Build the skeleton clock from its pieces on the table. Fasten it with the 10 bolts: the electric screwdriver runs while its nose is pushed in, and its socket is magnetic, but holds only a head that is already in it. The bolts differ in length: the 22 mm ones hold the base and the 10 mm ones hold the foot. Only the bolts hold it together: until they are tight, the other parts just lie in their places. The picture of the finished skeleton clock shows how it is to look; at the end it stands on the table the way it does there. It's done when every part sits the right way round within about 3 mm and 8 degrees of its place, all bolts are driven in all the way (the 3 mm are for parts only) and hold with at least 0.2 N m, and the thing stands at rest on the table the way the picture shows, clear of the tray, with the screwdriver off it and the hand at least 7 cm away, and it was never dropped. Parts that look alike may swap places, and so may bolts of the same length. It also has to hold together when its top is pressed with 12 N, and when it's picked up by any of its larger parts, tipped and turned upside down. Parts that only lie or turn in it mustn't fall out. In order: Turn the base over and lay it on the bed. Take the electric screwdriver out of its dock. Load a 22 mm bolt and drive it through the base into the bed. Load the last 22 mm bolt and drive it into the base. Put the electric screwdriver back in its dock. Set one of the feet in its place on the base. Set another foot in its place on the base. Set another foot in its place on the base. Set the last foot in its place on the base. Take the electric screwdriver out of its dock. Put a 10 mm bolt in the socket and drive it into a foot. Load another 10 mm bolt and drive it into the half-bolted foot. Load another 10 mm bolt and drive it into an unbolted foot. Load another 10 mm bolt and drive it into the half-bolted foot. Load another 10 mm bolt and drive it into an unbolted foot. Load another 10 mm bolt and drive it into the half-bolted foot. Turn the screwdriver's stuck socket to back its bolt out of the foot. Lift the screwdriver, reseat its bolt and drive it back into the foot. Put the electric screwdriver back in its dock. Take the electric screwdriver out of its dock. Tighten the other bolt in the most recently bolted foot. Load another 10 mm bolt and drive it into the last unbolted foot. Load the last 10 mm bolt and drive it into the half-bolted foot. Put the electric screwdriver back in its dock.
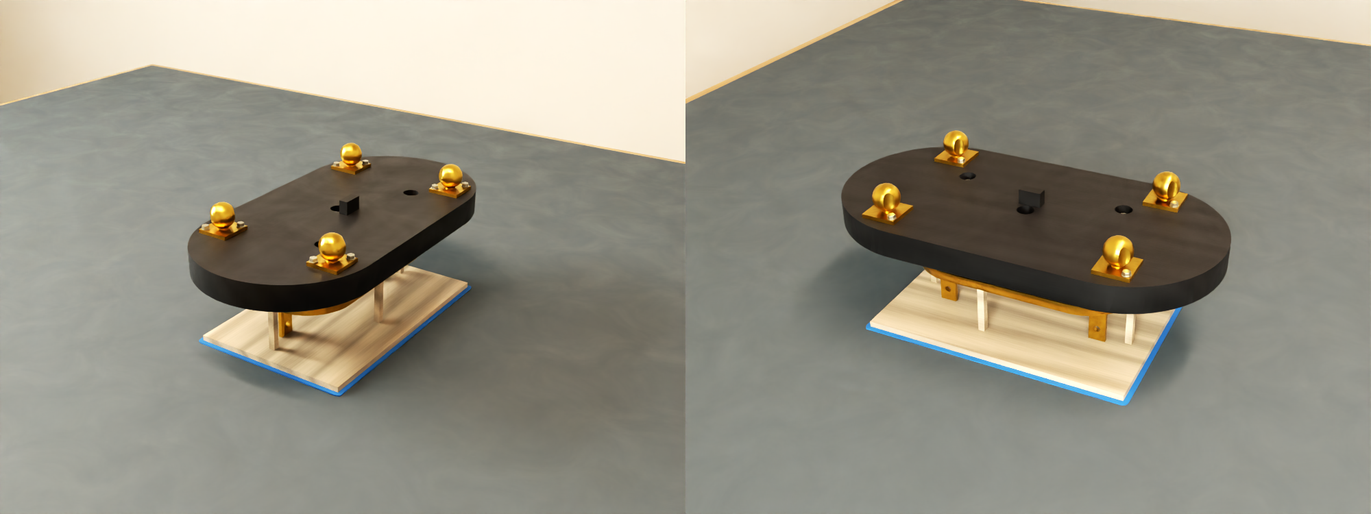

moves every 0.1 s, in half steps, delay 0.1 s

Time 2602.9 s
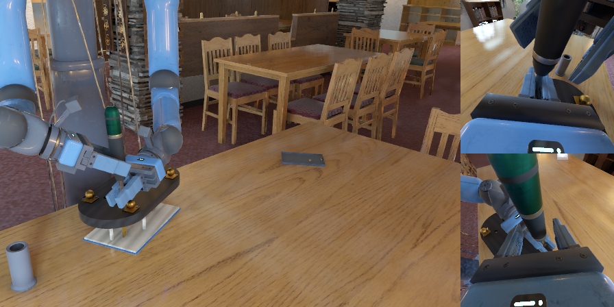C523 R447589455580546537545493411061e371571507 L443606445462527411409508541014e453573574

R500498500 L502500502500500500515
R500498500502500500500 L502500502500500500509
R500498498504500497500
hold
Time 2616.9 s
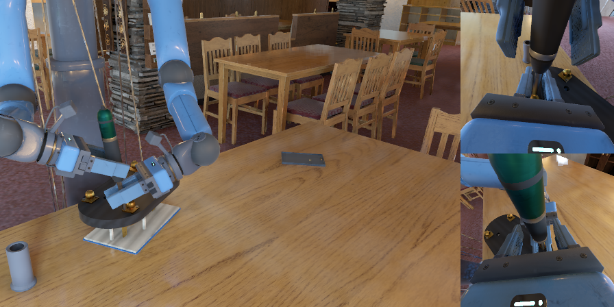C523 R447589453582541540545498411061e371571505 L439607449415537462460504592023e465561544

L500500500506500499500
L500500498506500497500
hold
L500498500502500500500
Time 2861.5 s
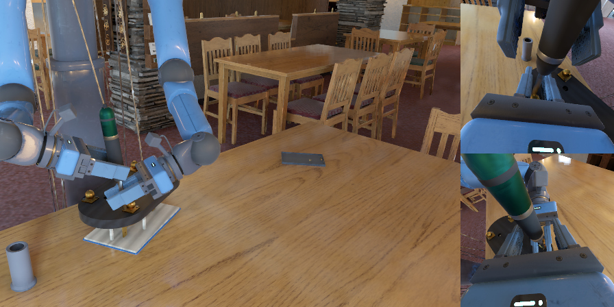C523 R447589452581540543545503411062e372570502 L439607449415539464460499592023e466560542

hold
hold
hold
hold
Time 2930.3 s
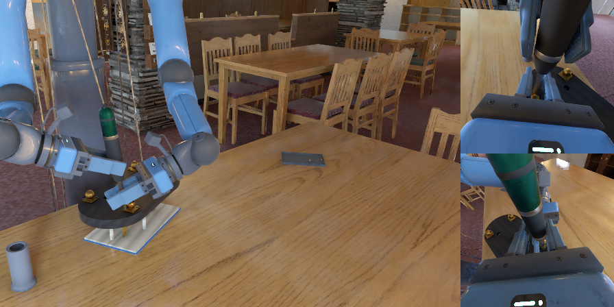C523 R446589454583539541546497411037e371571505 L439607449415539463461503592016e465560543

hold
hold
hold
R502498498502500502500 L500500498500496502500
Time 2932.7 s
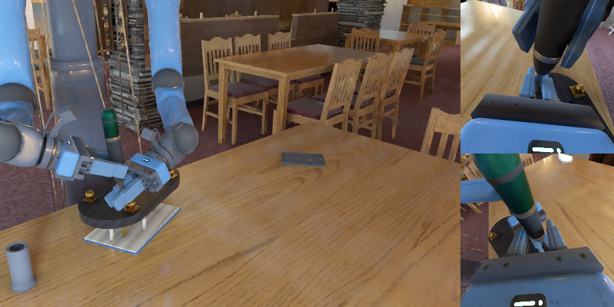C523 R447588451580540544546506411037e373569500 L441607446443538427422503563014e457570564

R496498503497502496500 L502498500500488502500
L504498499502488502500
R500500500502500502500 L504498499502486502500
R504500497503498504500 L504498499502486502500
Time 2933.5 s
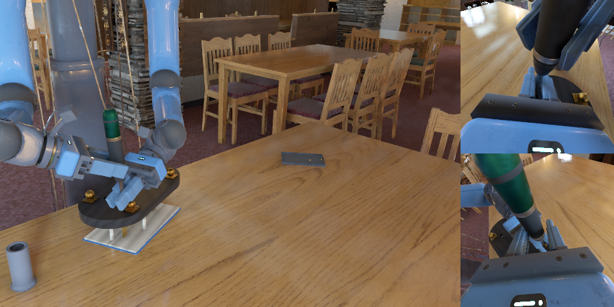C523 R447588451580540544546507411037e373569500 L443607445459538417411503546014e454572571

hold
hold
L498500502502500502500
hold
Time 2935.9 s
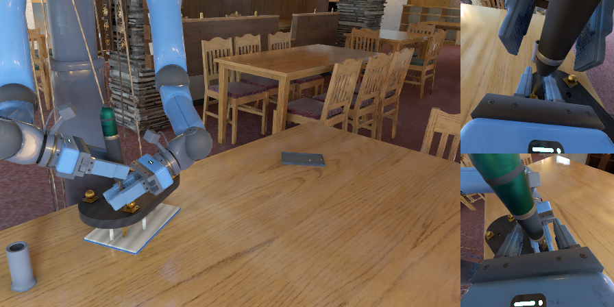C523 R447589453582540542545500411062e371570503 L440607448423539449446502584024e462566553

L497500509502530500500
L499498504500518500500
hold
hold
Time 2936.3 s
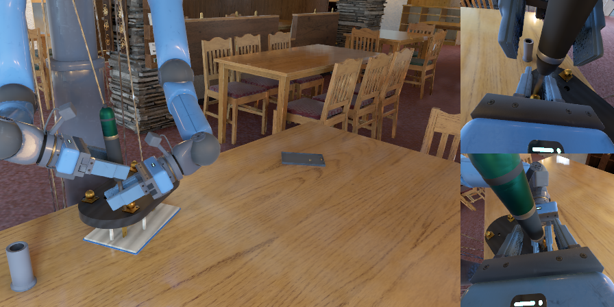C523 R447589453582540542545500411062e371570503 L439607449415538463461502592024e466560543

hold
hold
hold
hold
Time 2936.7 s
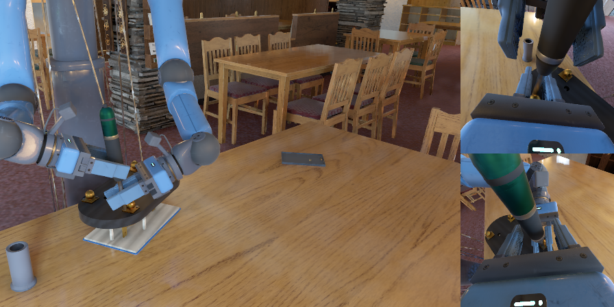C523 R447589453582540542545500411062e371570503 L439607449415539463461502592024e466560543

hold
hold
hold
hold
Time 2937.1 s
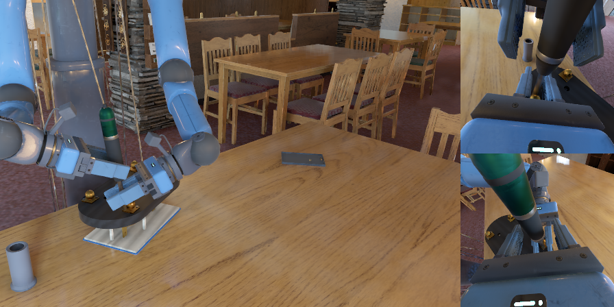C523 R447589453582540542545500411062e371570503 L439607449415539463461502592024e466560543

hold
hold
hold
hold
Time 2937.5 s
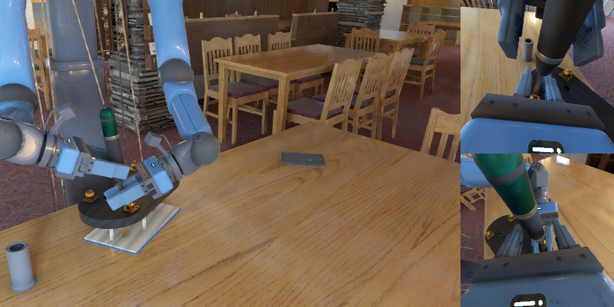C523 R447589453582540542545500411062e371570503 L439607449415539463461502592024e466560543

hold
hold
hold
hold
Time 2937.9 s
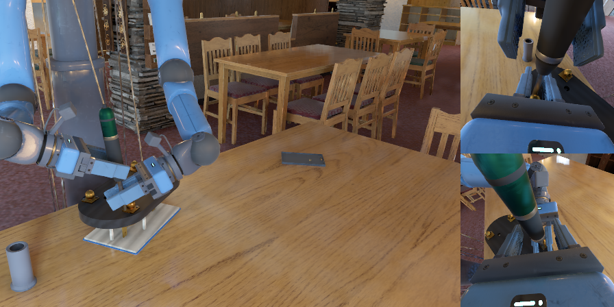C523 R447589453582540542545500411062e371570503 L439607449415539463461502592024e466560543

hold
hold
hold
hold
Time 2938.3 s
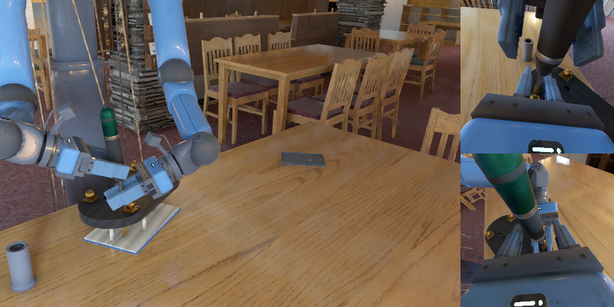C523 R447589453582540542545500411062e371570503 L439607449415539463461502592024e466560543

hold
hold
hold
hold
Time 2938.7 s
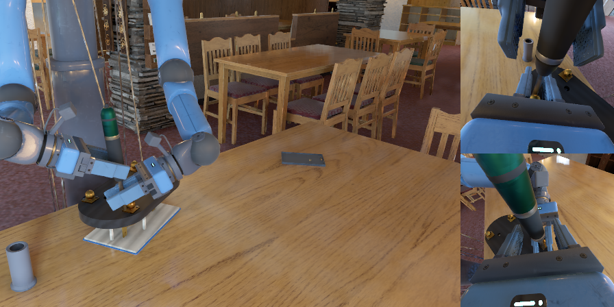C523 R447589453582540542545500411062e371570503 L439607449415539463461502592024e466560543

hold
hold
hold
hold
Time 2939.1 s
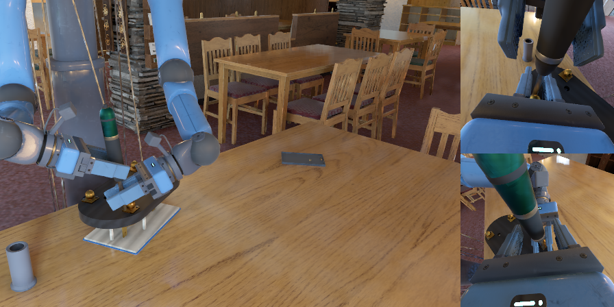C523 R447589453582540542545500411062e371570503 L439607449415539463461502592024e466560543

R500498500500500500488 L500500500500500500503
R498500500500500498500 L498500502
R496500503497500496475 L498500502498500498500
R495500505497500494500
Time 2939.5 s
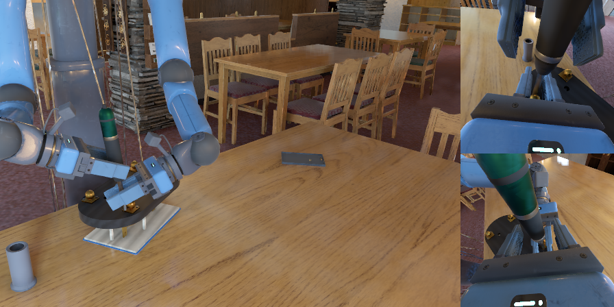C523 R447589453582539542545499411062e371570503 L439607449416539463461502592024e465560543

R495498505497500494500 L498498500500500498503
L500498500500500500495
hold
hold
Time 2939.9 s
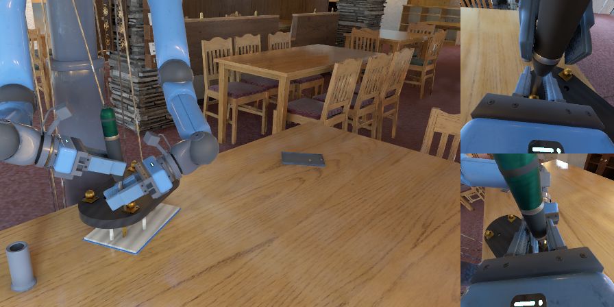C523 R446589454583538541545497411037e371571505 L439607449416539463461503592027e465560543

L500500500500500500473
hold
hold
hold
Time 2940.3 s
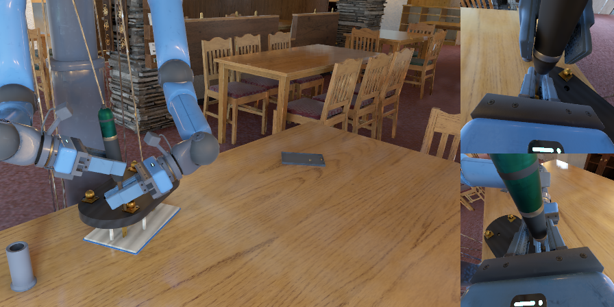C523 R446589454583538541545497411037e371571505 L439607449416539463461503592014e465560543

hold
hold
hold
R501500494504500501500 L500498498500494500500
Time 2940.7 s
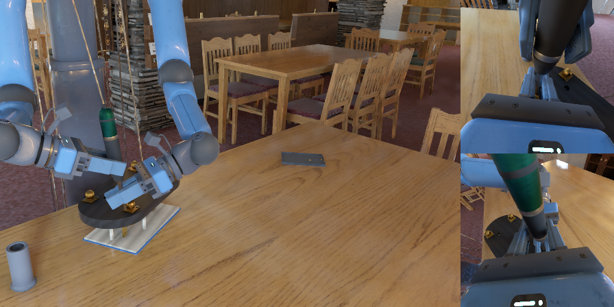C523 R446589454583538541545497411037e371571505 L439607449416539463461503592014e465560543

R502498490509500503500 L500498498500488500500
R501498492507500503500 L502498498500486500500
R500500498 L502498498500488500500
R502498500502500502500 L502498498498486500500
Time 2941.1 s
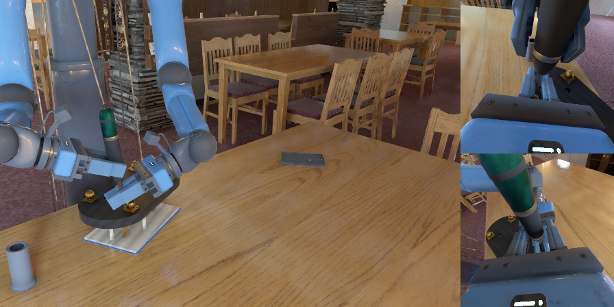C523 R446589452582537543545501411037e371570502 L439607449419540456453502588014e464563547

R502498500 L502498498498486500500
R504498497502500502500 L500498498500486500500
R506498497505500503500 L502498498500486500500
R506498497505500505500 L500498498498486500500
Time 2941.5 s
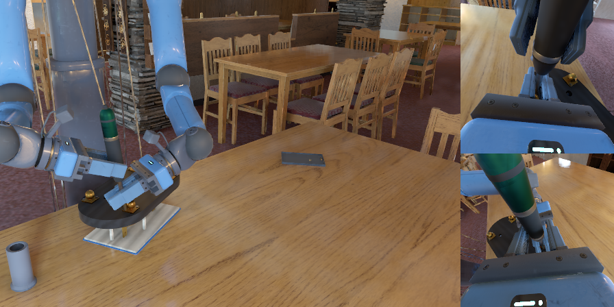C523 R447589452582538544546504411038e372570502 L440607448424539448444502583014e462565552

L500498498498488500500
L500498498498488498500
R500498500498500498500 L500498498498486498500
R500496500497502496500 L500498498498486500500
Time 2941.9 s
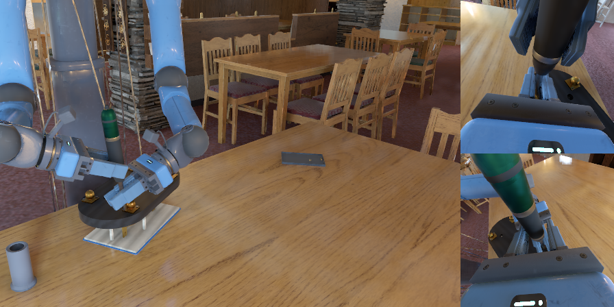C523 R447589452581539545546506411038e372569500 L440607447430540441436502577014e460567556

R498496502497502496500 L500498500498486500500
R498498500500500500500 L500498500500486500500
R500500498503500504500 L502498500500486500500
R504500497503500504500 L502498500500486502500
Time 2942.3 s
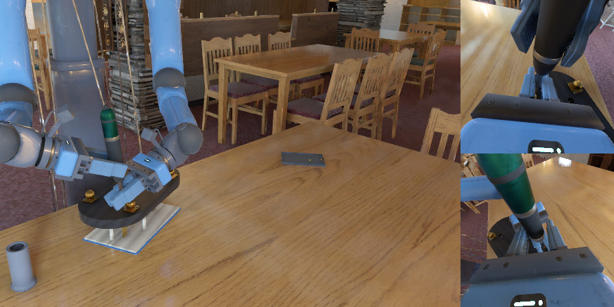C523 R447588451581538544546505411038e372570501 L441607446437540433428503570014e458569561

R504498497503500504500 L502498500498486500500
L502500500498486500500
R500498500498502498500 L502500500500486500500
R498498502497502496500 L502500500500486500500
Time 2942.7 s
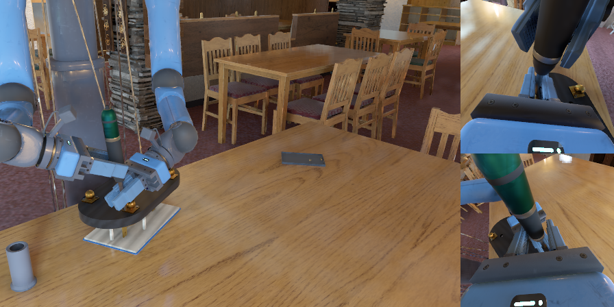C523 R447588451580539545546507411038e373569500 L442607446444539427422503562014e457571564

R496498503497500496500 L504500497500486500500
R498500502500500498500 L504500497500486500500
R502502500502500502500 L504500497502486500500
R506502497505500505500 L504500497502486502500
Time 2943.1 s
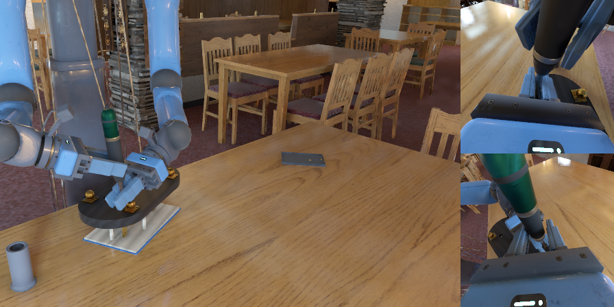C523 R447588452581538544546505411037e372570501 L442607446452539421416504553014e455572568

R505500495503500506500 L504500499500486502500
R502500498500500502500 L504500497500486500500
R500498500498500498500 L502500498500488500500
R500498500
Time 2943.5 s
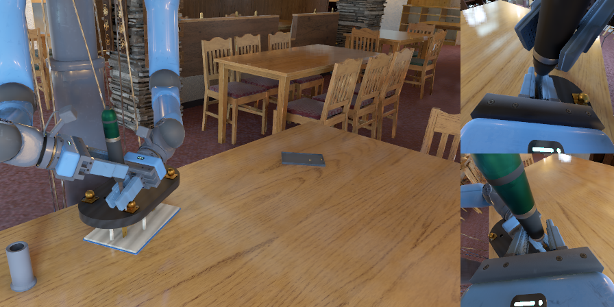C523 R447588451580539545546507411038e373569500 L443607445460539417411504545014e454572571

hold
R500500500
L500500500500498502500
hold
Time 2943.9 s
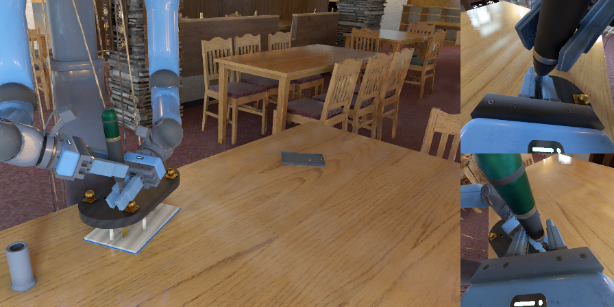C523 R447588451581539544546506411037e373569500 L443607445462539416410504543014e454572572

hold
hold
L500502498500500502514
L500502498502500502510
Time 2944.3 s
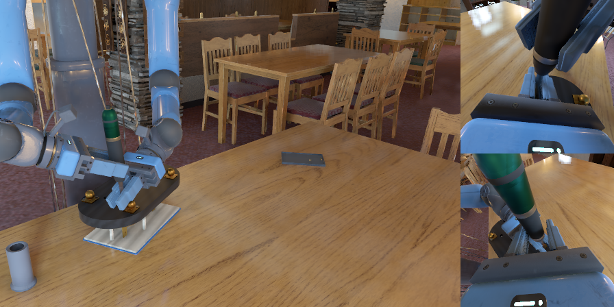C523 R447588452581539544546506411037e373569500 L443607445463539416409504542014e453573572

hold
hold
hold
hold
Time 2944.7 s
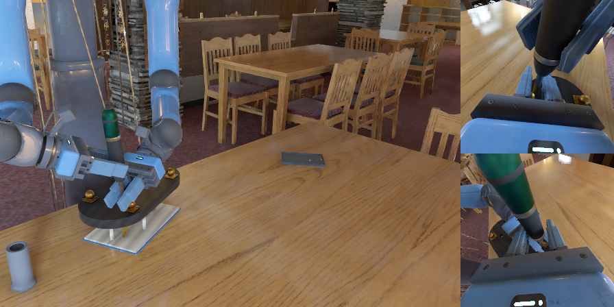C523 R447588452581539544546506411038e373569500 L443607445462539416409503542024e453572572

hold
hold
R500500498500500500524 L498500500500506500500
L494500503500520500500
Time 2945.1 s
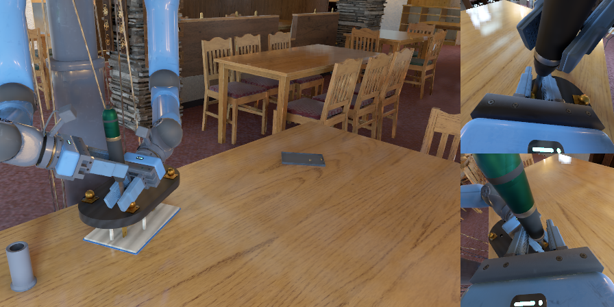C523 R447588452581539544546506411038e373569500 L443607445462539416410503543024e453572572

L493500505500528502500
R500500500498502498500 L493498505500532502500
R499500504495502497500 L493500505500532500500
R497500507495500497500 L495500505500532500500
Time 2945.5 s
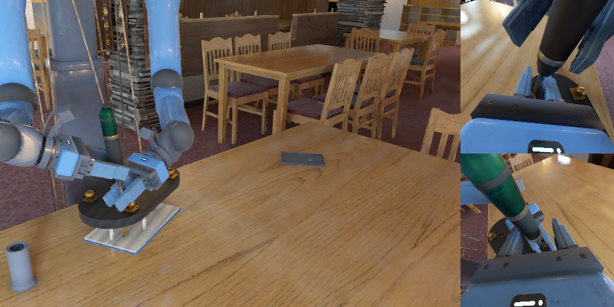C523 R447588452581539543545505411062e372570501 L441607446445539426421503561024e456571567

R497500507496500499500 L495500507502532502500
R499500504496500499500 L493498507502532500500
R498502502496500499500 L493498507502532500500
L495500509502532500500
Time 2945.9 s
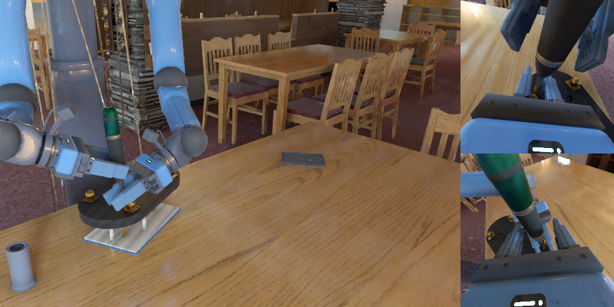C523 R447588453582539542545501411062e372570503 L440607447429539442437502578024e460568557

L495500509502532500500
L495500509502532500500
L495500509502526500500
L497500507500514500500
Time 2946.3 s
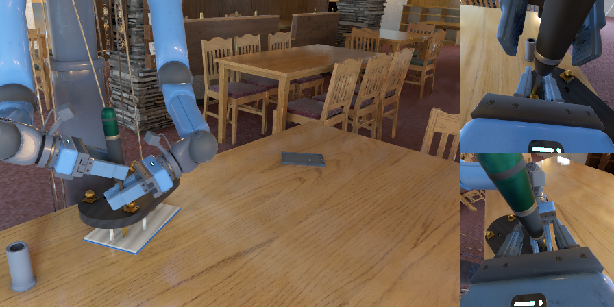C523 R447589453582539542545500411062e371570503 L439607449417539460457502590024e464562546

R500498502 L500500502500504500500
hold
L500498500
hold
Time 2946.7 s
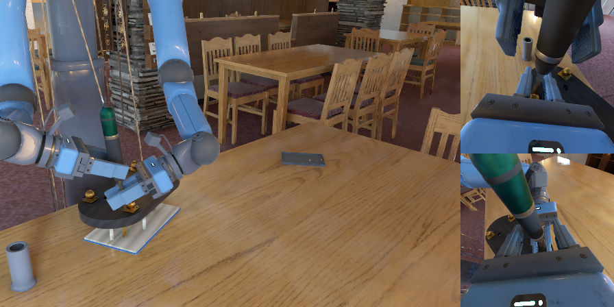C523 R447588453582539542545500411062e371570503 L439607450416539463461501592024e465560543

hold
hold
hold
hold
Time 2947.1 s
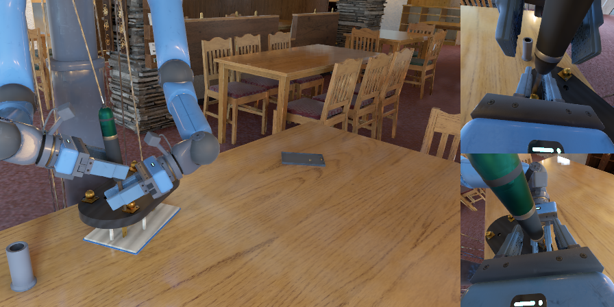C523 R447589453582539542545500411062e371570503 L439607449416540463461501592024e465560543

hold
hold
hold
hold
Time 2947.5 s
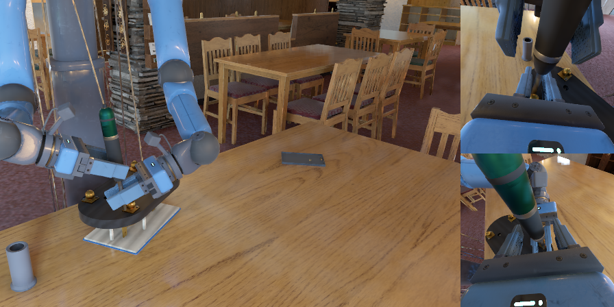C523 R447589453582539542545500411062e371570503 L439607450416539463461501592024e465560543

hold
hold
hold
hold
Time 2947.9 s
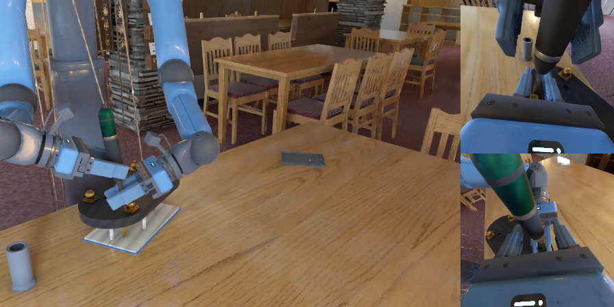C523 R447589453582539542545500411062e371570503 L439607450416539463461501592024e465560543

hold
hold
hold
hold
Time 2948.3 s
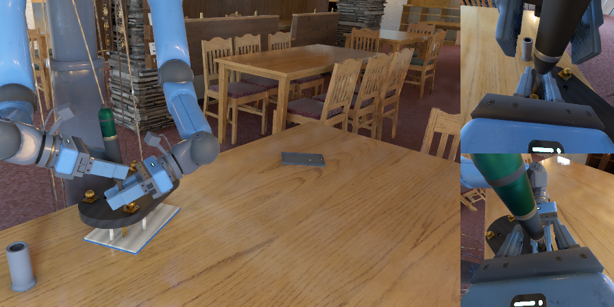C523 R447589453582539542545500411062e371570503 L439607450416539463461501592024e465560543

hold
hold
hold
hold
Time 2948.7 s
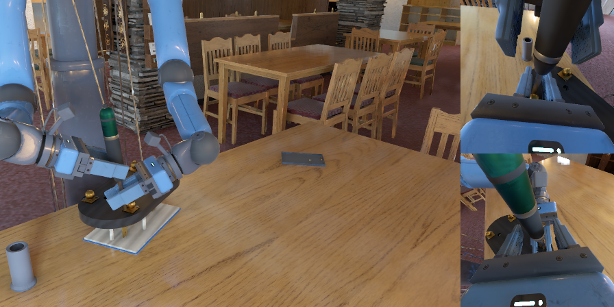C523 R447589453582539542545500411062e371570503 L439607450416539463461501592024e465560543

hold
hold
hold
hold
